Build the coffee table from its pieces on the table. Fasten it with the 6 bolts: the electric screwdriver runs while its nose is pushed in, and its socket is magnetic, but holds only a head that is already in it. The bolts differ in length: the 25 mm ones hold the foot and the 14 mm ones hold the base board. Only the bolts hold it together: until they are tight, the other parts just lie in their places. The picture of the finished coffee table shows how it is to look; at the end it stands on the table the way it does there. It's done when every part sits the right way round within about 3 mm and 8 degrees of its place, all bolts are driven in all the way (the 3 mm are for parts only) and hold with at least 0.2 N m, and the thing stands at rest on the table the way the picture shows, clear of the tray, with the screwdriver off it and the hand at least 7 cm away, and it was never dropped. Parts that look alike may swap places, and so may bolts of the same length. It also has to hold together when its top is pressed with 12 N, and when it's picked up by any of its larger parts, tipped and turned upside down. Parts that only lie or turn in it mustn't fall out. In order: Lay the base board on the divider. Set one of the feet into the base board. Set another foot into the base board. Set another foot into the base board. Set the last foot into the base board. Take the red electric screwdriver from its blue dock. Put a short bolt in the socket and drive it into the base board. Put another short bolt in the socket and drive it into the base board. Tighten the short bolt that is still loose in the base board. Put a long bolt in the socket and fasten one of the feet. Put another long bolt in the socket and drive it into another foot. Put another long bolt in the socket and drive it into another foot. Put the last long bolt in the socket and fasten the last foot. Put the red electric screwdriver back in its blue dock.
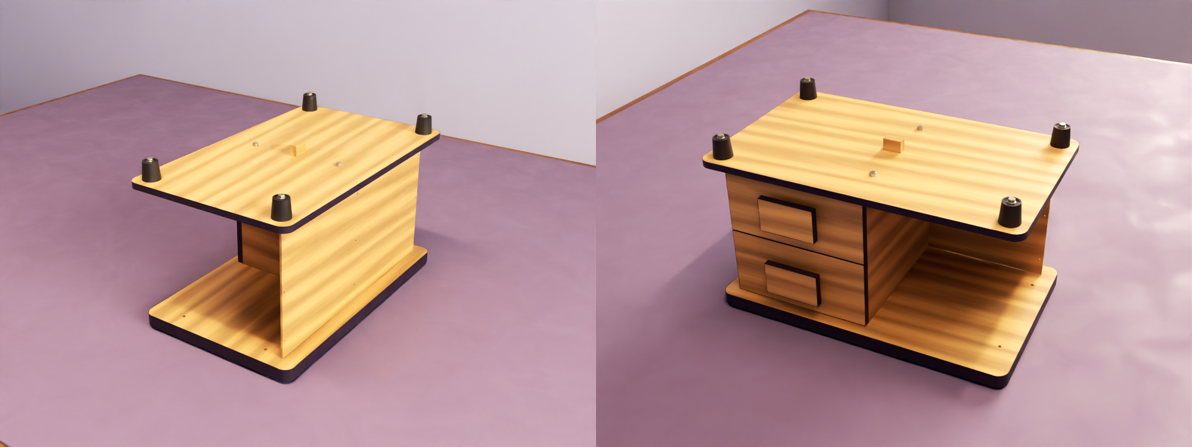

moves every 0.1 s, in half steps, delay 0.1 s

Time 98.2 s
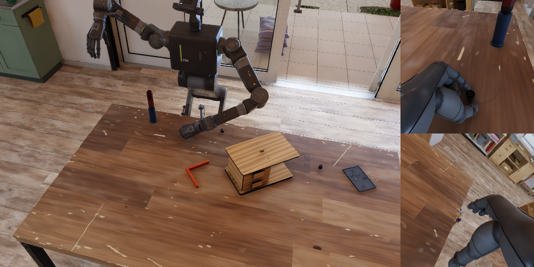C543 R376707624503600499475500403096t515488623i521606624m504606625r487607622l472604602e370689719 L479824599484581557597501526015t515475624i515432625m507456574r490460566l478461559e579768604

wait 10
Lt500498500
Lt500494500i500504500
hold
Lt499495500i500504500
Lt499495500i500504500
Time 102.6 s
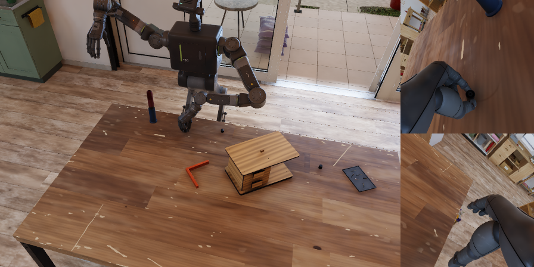C543 R376707624503600499475500403096t515488623i521606624m504606625r487607622l472604602e370689719 L479823601507597475597500525004t515466624i516438625m507456566r490459559l478459553e575769603

L499500506463500489500
L499500506463500489500
L499502506464500491500e466522503
L499502504464500491500
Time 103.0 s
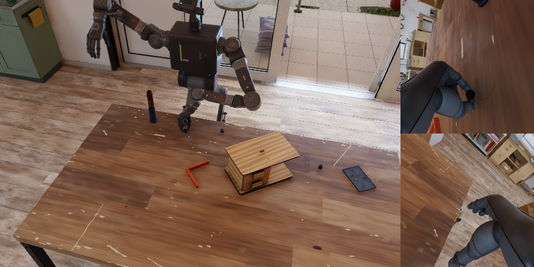C543 R376707624503600499475500403096t515488623i521606624m504606625r487607622l472604602e370689719 L478823601514584448597500525004t515466624i516438625m507456566r490459559l478459553e568774604

L501504504463500489500
L499508506465500489500
L499508504472500491500
L500506502480500494500
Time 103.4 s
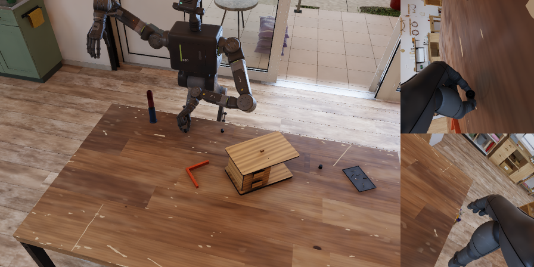C543 R376707624503600499475500403096t515488623i521606624m504606625r487607622l472604602e370689719 L478823602519570431597499526004t515466624i516438625m507456566r490459559l478459553e561780606

L502502500489500496500
L502500500
hold
hold
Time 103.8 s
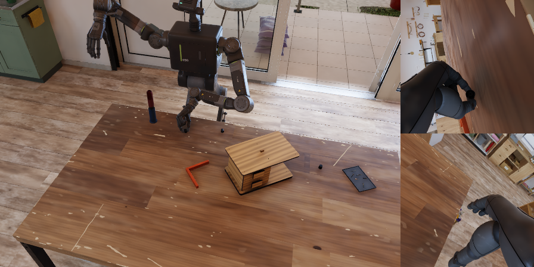C543 R376707624503600499475500403096t515488623i521606624m504606625r487607622l472604602e370689719 L478824602520564426597499526004t515466624i516438625m507456566r490459559l478459553e560780606

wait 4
L502500500
L502504500
L502508500
L502510500
L502508500
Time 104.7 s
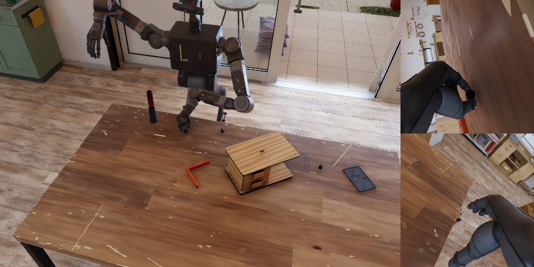C543 R376707624503600499475500403096t515488623i521606624m504606625r487607622l472604602e370689719 L478825602520564426597499526004t515466624i516438625m507456566r490459559l478459553e560781607

L502508500
L502506500
L502498500
hold
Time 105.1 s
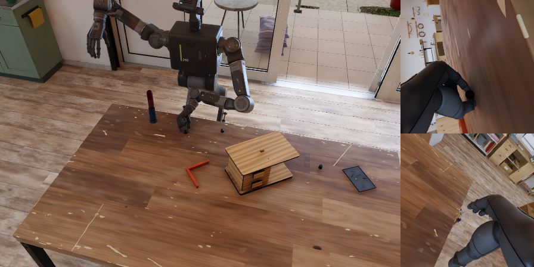C543 R376707624503600499475499403096t515488623i521606624m504606625r487607622l472604602e370689719 L478826602520564426597499526004t515466624i515438625m507456566r490459559l478459553e561781607

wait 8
Lt500497499i500503499
Lt500499500i500501500
Lt500501500i500499500
Lt500502500i500498500
Lt500502500i500498500
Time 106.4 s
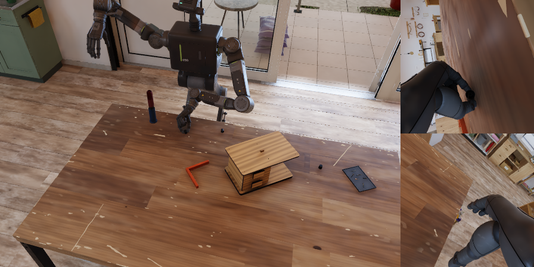C543 R376707624503600499475500403096t515488623i521606624m504606625r487607622l472604602e370689719 L478825602520564426597499526007t515468624i516437626m507456566r490459559l478459553e561781607

Lt500503500i500497500
Lt500504500i500497500m500500502r500500501l500501501
Lt500504500m500501505r500500502
Ll500500502
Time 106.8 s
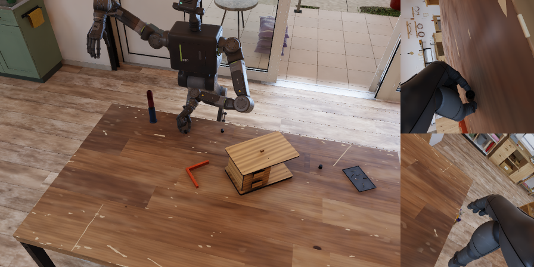C543 R376707624503600499475500403096t515488623i521606624m504606625r487607622l472604602e370689719 L478825602520564426597499526012t515472625i516434626m507456568r490459560l478460554e561781607

Lr500500502l500500502
L502498498502500502500m499500502r500500502
L502496498511500504500m499500502r500500502l500500502
L503494495520500506500r500500502
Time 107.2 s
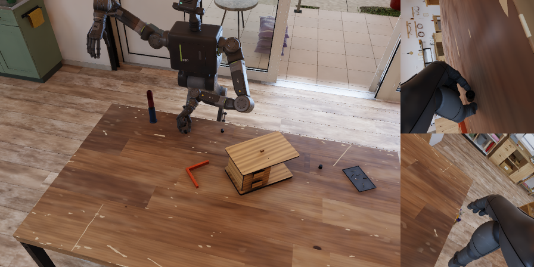C543 R376707624503600499475500403096t515488623i521606624m504606625r487607622l472604602e370689719 L478825602520567428597499526013t515473624i516433626m506457572r490459563l478460556e562781607

L505492493528500509500m500499502r500500502l501500502
L504492491535500509500i499500500
L505494493537500511500r500500502
L503496493535500511500m500500501r500501501l500501501
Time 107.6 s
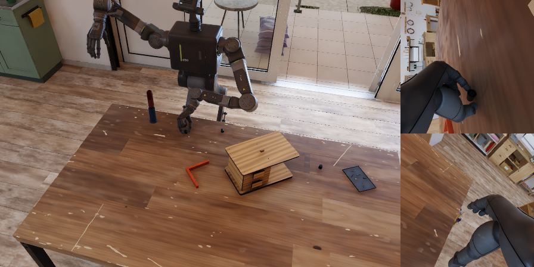C543 R376707624503600499475500403096t515488623i521606624m504606625r487607622l472604602e370689719 L479825601515583446597499525013t515473624i515433626m506456574r490459565l479460558e568776605

L503496493535500511500r500501501
L502496491536500509500r500501501e528466488
L502496491536500509500
L502498491537500511500
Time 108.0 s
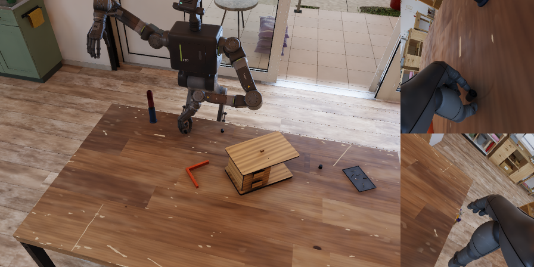C543 R376707624503600499475499403096t515488623i521606624m504606625r487607622l472604602e370689719 L479824601509595469597499525013t515473624i515433626m506457574r490460566l478461559e574770603

L505500493537500511500
L505498493537500511500
L505500493535500509500
L505500493535500509500
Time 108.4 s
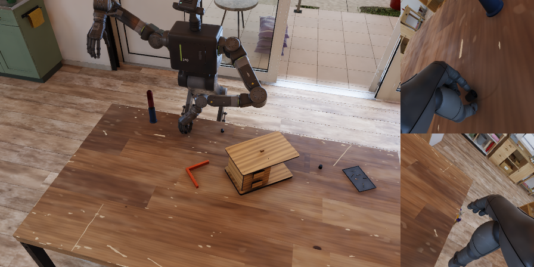C543 R376707624503600499475500403096t515488623i521606624m504606625r487607622l472604602e370689719 L479825600502600494597500525013t515473624i515433626m506457574r490460566l478461559e579765602

L505500493536500509500i500501500
L505500493537500511500
L505502493537500511500
L505502493535500509500e500484492
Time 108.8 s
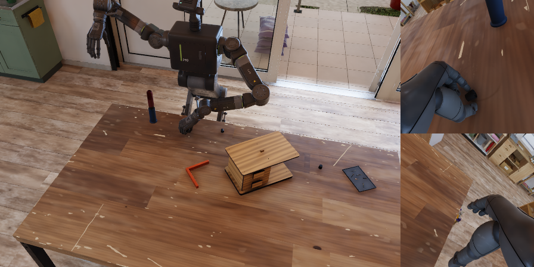C543 R376707624503600499475500403096t515488623i521606624m504606625r487607622l472604602e370689719 L479824600494597523597500525013t514473624i515433626m506457574r490460566l478461559e581761601

L505502493536500509500
L503504493536500509500t501500500
L503504495537500511500
L504504497533500510500
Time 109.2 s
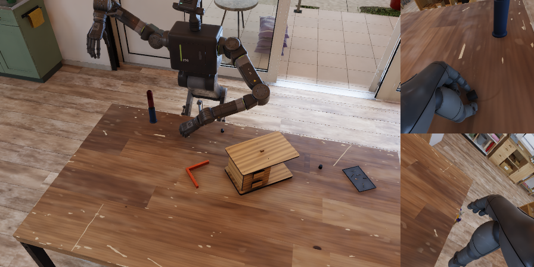C543 R376707624503600499475500403096t515488623i521606624m504606625r487607622l472604602e370689719 L479824599488589544597500525013t515473624i515434626m506457574r490460566l478461559e580761601

L502504500526500507500
L500504500517500505500t500501500
Li500499500
hold
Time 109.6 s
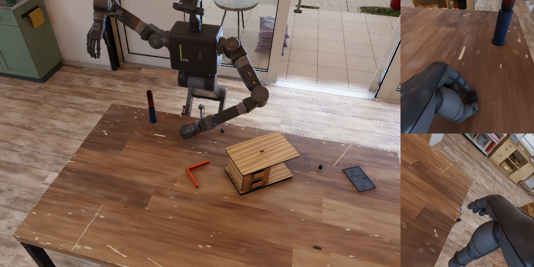C543 R376707624503600499475500403096t515488623i521606624m504606625r487607622l472604602e370689719 L479825599485582555597501526013t516473624i515434625m506456574r490460566l478461559e579765602

hold
Lt499495500i500505500
hold
Li500506500
Lt499495500i500506500
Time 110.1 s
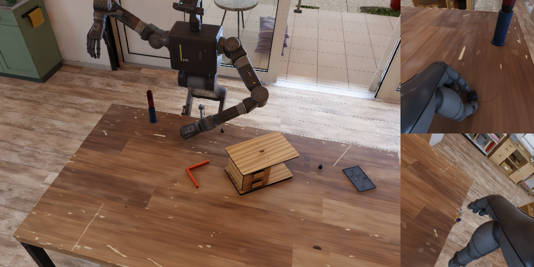C543 R376707624503600499475500403096t515488623i521606624m504606625r487607622l472604602e370689719 L479825599485582555597501526007t516470625i515438626m506456574r490460566l478461559e579765602

Lt499495500i501506500
Lt499495500i501507500
Lt500496498i501506498m500500499r500500499l501500500
L503502504t500494498i501507497m500500497r500500497l501499498
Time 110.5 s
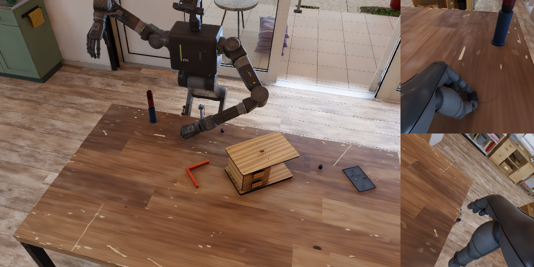C543 R376707624503600499475500403096t515488623i521606624m504606625r487607622l472604602e370689719 L479824599485582555597501526005t516468625i516441627m506456574r490460566l478461559e579765602

hold
Lm500500497r500500497l501500497
Lm500500497r500500497l500500498
Li501506498m500500497l500500498
Lm500500497r500499498l500499498
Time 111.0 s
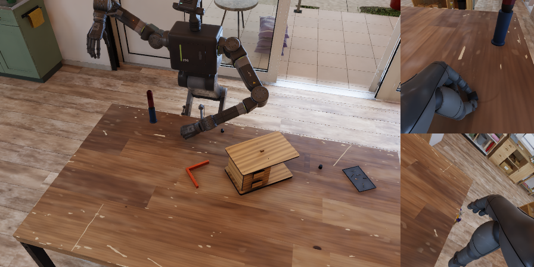C543 R376707624503600499475500403096t515488623i521606624m504606625r487607622l472604602e370689719 L479825599485582555597501526004t516468625i516441626m506456569r490460561l479460555e579765602

Lm500500497r500499498
hold
Lr500499499l500500499
Lr500499499
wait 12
L504492497
L504482489
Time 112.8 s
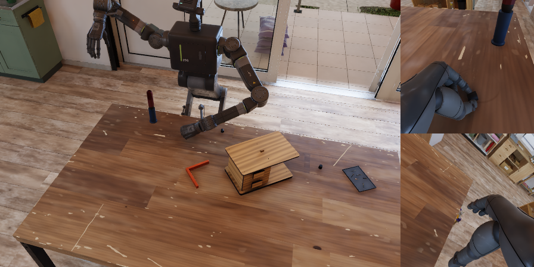C543 R376707624503600499475500403096t515488623i521606624m504606625r487607622l472604602e370689719 L479824599485582555597500525005t516468625i516441626m506456567r490458559l478459553e579764602

L513462475494498499500
L526448464487496496500t501494498
L534444456476492493500e533444493
L540448453469490490500
